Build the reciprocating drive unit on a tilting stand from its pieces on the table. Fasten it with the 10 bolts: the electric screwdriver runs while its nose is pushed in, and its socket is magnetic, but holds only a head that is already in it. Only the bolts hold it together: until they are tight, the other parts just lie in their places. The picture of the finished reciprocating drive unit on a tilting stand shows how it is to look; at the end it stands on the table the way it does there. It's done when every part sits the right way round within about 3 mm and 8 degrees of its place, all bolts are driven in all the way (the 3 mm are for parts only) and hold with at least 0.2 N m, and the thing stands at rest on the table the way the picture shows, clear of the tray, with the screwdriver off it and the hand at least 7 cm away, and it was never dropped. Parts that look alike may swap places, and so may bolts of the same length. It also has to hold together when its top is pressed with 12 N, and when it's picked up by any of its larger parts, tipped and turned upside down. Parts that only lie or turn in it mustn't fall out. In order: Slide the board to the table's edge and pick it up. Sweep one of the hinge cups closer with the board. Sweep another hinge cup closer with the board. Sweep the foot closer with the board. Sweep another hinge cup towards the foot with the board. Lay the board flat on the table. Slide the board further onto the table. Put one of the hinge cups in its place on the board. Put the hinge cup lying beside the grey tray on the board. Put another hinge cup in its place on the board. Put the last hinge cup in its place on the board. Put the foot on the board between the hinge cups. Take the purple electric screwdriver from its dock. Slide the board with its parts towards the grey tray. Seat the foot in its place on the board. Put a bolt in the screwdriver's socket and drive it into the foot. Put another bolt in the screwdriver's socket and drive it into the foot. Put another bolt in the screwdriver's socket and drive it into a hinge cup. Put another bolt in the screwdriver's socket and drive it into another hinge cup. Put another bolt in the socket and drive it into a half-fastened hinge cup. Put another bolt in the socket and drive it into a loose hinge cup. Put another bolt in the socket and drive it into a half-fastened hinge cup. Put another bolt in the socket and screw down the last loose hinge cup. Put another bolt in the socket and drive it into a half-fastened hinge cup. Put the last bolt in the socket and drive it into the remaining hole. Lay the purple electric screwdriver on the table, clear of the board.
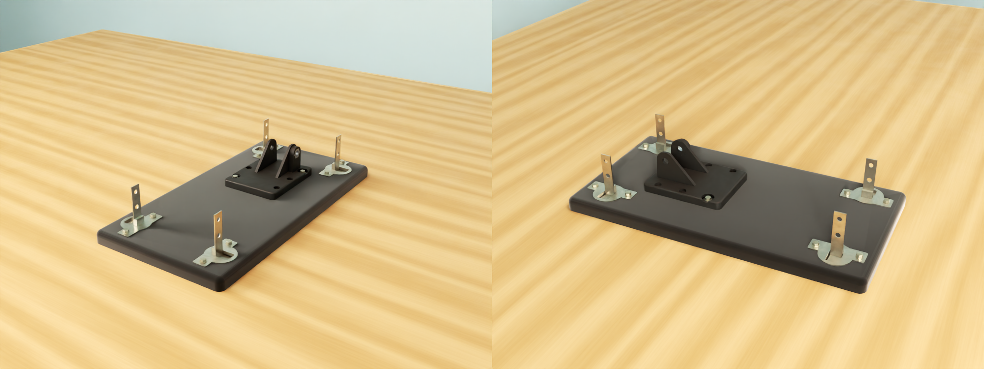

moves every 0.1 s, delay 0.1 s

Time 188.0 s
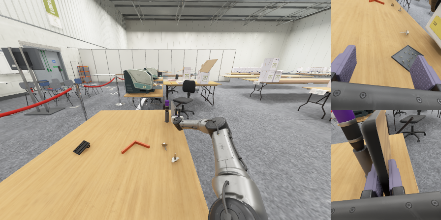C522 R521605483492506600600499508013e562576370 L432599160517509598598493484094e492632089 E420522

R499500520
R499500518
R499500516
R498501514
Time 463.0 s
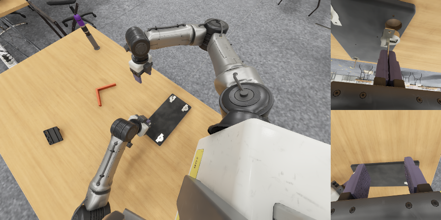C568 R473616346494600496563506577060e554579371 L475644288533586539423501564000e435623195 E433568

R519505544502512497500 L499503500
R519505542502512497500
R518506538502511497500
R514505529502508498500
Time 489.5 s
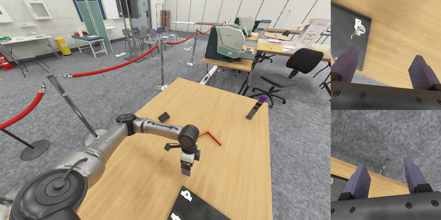C543 R619627172500600500509500400060e576582102 L526639305509596474541520589089e448611345 E554543

L483502548503487505500
L482502547503487504500
L481502547503486504500
L481503546503486504500
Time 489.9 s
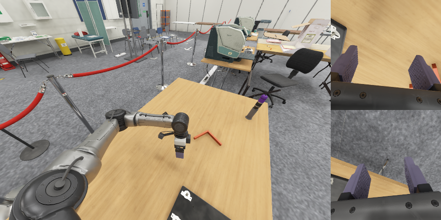C543 R619627172500600500509500400060e576582102 L518640326508598480521518596089e436606348 E554543

L482502547503487504500
L483502547503487504500
L483502548503486503500
L483502547504486503500
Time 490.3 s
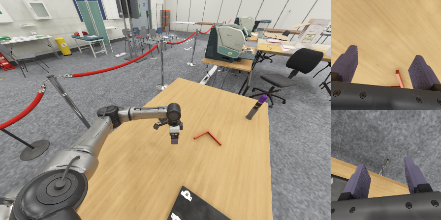C543 R619627172500600500509500400060e576582102 L510641349505599486497514599089e426600349 E554543

L483502547504487503500
L484502547503486503500
L484502547503486503500
L483502547504486503500
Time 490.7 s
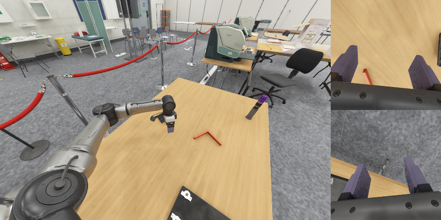C543 R619627172500600500509500400060e576582102 L504642367504599491479510597089e424598349 E554543

L483502547504486502500
L483501547504487502500
L484501544504488502500
L485501538504489501500e505495502
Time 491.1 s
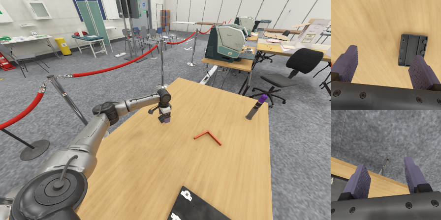C543 R619627172500600500509500400060e576582102 L496642387502600496459504591089e425597349 E554543

L489501528503492501500
L493500518502495501500
L497501508501497501500
L499500503501499500500
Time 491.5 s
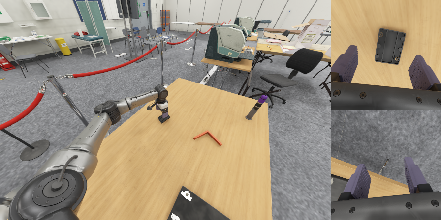C543 R619627172500600500509500400060e576582102 L492643398500600500449500586089e427596350 E554543

hold
hold
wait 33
L501501500500500499503
L501504501502500497500
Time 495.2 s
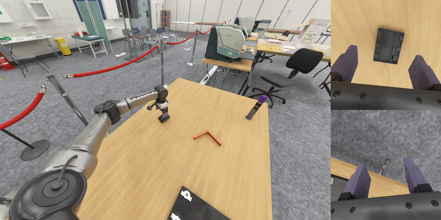C543 R619627172500600500509500400060e576582102 L492643398501600500449500586089e427596350 E554543

L501509502504500493500
L501515504507501488500
L502520507510501484496
L502522507511501482500
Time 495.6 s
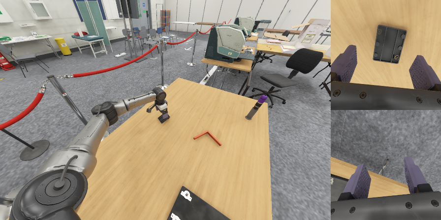C543 R619627172500600500509500400060e576582102 L492648400514599508450500587092e420598348 E554543

L503520506510501483500
L502515505508500488500
L501509503505500492500
hold
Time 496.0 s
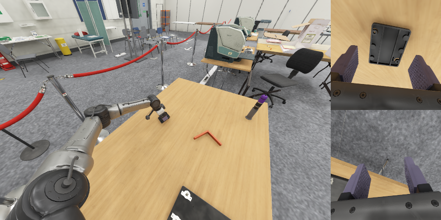C543 R619627172500600500509500400060e576582102 L493656402534592520451500587088e413599346 E554543

L500501501
hold
hold
hold
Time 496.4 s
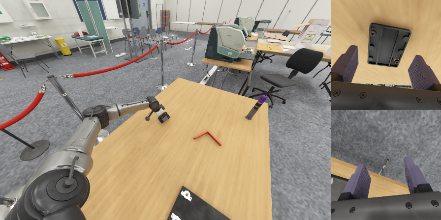C543 R619627172500600500509500400060e576582102 L493656402536591521451500587088e413599346 E554543

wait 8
L501503501
L502506502
L504510502500500499500
L506513503
L505514503
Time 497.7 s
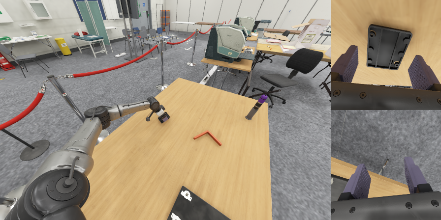C543 R619627172500600500509500400060e576582102 L495660403537591520451500587088e415602346 E554543

L505512502
L503508502
L502504501
hold
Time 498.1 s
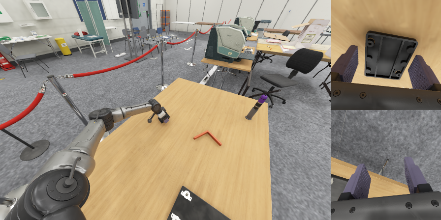C543 R619627172500600500509499400060e576582102 L497664404537591520451500587088e418605346 E554543

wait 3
L500500500500500500460
L500500500500500500460
L500500500500500500460
hold
hold
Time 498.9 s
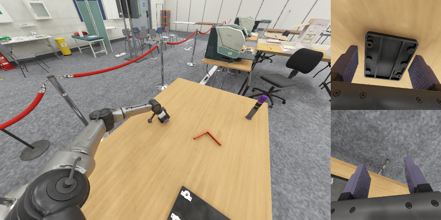C543 R619627172500600500509500400060e576582102 L497664404537591521451500587085e418605346 E554543

L500500500500500500460
L500500500500500500460
L500500500500500500490
L500500500500500500490
L500500500500500500490
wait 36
R498500503501501501491 L500499500
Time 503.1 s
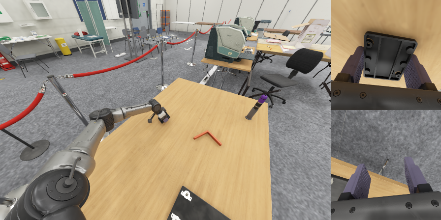C543 R619627172500600500509500400060e576582102 L497664404537591521451500587068e418605346 E554543

R495499508502503503500 L500497501
R490498517504507507500 L500492501
R485498527506511511500 L499486501
R480497537508514514500 L501480498499501499500
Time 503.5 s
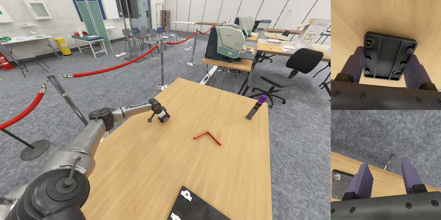C543 R615627179491599506499506400051e578584105 L496661404537591521451500587068e417603346 E554543

R476496543509517517500 L504477491498502498500
R473495546509518519500 L509477481497503496500e489487502
R472496546508518521500 L513480470495504493500
R472495546507517522500 L515484462493506492500
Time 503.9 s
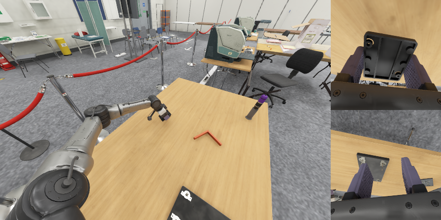C543 R606625196471593522474514404051e582589112 L499652398541589516454505589068e414599346 E554543

R472494547506517522500e509514523 L517486457492507490500
R472493547505516523500 L519487454492507489500
R471492547504515524500 L519486453492508489500
R472493547503514525500 L519486453492508489500
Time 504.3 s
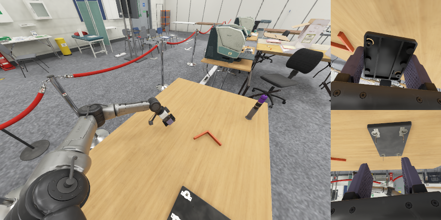C543 R592622219447575541445506417051e587598124 L507646377557583500467523591068e408596345 E554543

R474494546502513525500 L519485454492507489500
R476494546501512525500e504519529 L519485454491507489500
R476494546501510526500 L519486453491508488500
R475493546501509527500 L519486453492508488500
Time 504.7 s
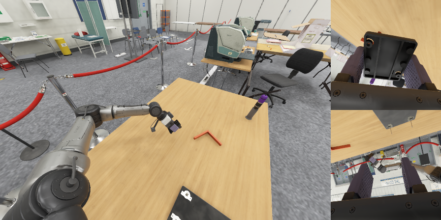C543 R582619240431550553433484428051e589607137 L515639357568571483482539590068e406596345 E554543

R473492545500508527500e498522532 L518486454492507489500
R473491544499507527500 L519485455492507489500
R474491545498505528500 L521485454492507488500
R475492544498504527500 L520484454493507488500
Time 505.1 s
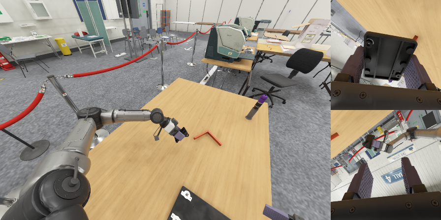C543 R570615259422520560438455435051e587618153 L523633337576556468498551586068e408601344 E554543

R477492542499503524500e491521536 L518484454493507488500
R478493537499502519500 L518484455492507489500e512517498
R480494529499501513500 L519484456492507489500
R483497521500501507500 L519484457493506488500
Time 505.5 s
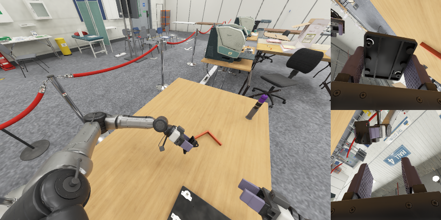C543 R561612276422498562452438437051e584625167 L531626318580539455516559579068e413608343 E554543

R485498514 L518486455492506488500
R488499509 L517485453492507488500
R492499506500500500500 L518485453493507488500
R496500503 L517486456493506489500e525525491
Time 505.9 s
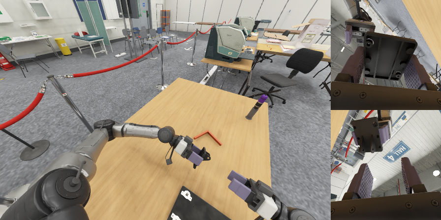C543 R556611281422495562454437437051e582627171 L539620298580519444534563570068e422621339 E554543

R498500501 L515487460494505490500
L511490469495504492500
L507494479496503495500
L503497489
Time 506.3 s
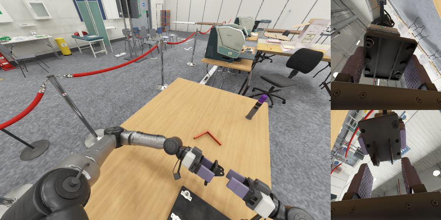C543 R555611281422496562454437438051e582627172 L544616284578505438546564562068e431628335 E554543

L501499497500500499500
hold
L500500500
hold
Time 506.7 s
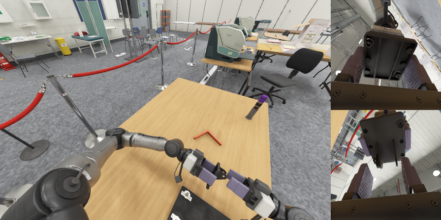C543 R555611281422496562454437438051e582627172 L544615283578504438546563562068e431629334 E554543

hold
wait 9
R499500500
R497499501500499499500
R494499502499499499500
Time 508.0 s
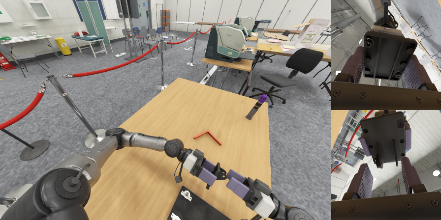C543 R555611281422496562453437438051e582626172 L544615283578504438546563562068e431629334 E554543

R492499505
R490499506
R490500507
R492500506
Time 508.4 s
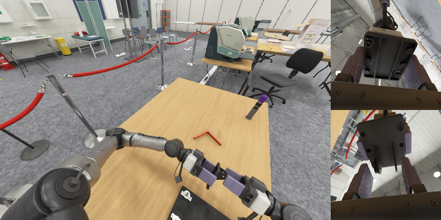C543 R551611283421497562454437438051e582627174 L544615283578504438546563562068e431629334 E554543

R495500504
hold
R499500501 L500500500
hold
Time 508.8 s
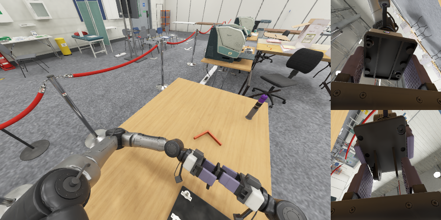C543 R549611285421497562454437438051e582627175 L544615283578504438546563562068e431629334 E554543

hold
hold
R500500499500500500460
R500500499500500500460
R500500500500500500460
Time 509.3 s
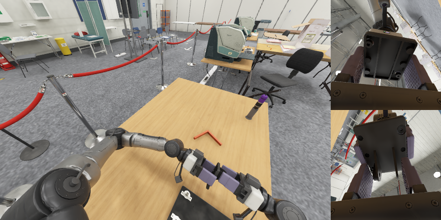C543 R549611285421497562454437438051e582627175 L544615283578504438546563562068e431629334 E554543

hold
R500500500500500500460
R500500500500500500460
hold
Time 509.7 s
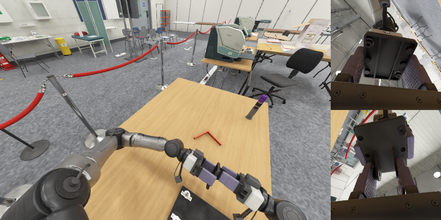C543 R549611285421497562453437438037e582627175 L544615283578504438546563562068e431629334 E554543

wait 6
L500500500500500500514
hold
hold
hold
hold
hold
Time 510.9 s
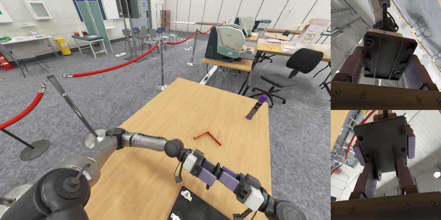C543 R549611285421497562453437438037e582627175 L544615283578504438546563562080e431629334 E554543

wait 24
L499500501
L498500502
L495500505
L491499507
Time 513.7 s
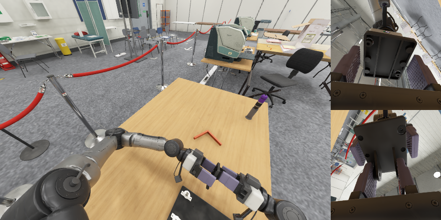C543 R549611285421497562453437438037e582627175 L543615283578504438546563562082e430629334 E554543

L487499511500500500478
R500499500 L483499515
R502499498 L483501521
R505500496e503496496 L486502527
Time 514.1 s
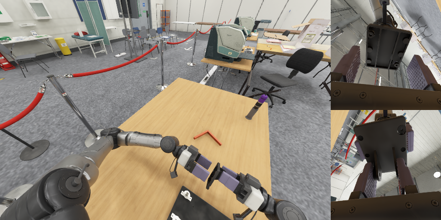C543 R549611285421497562453437438037e582627175 L538615288578504438546563562081e424628334 E554543

R507502493500499498500 L493503532
R507504491499499493500 L501505537
R501510489497499487500 L508507541
R494516488495499480500 L512509543
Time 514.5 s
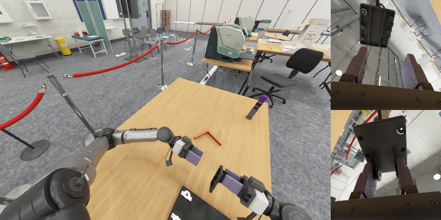C543 R552612282421501561451439438037e584625173 L535617302578504438546563562060e419628332 E554543

R488521488494498475500 L513509541
R484524488494496471500 L512508536e516501503
R482525487493495469500 L509506527
R482524487492494469500 L505504518
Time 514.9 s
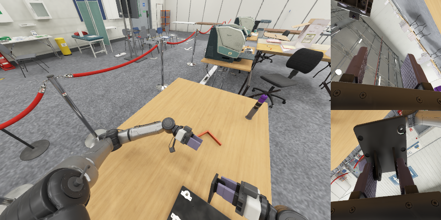C543 R546622276427538556432458440037e591612170 L541621321578504438547563562060e427630333 E554543

R482523486491492470500 L502503510
R483523487490491470500e509468523
R483523487489490470500
R483522487489489471500
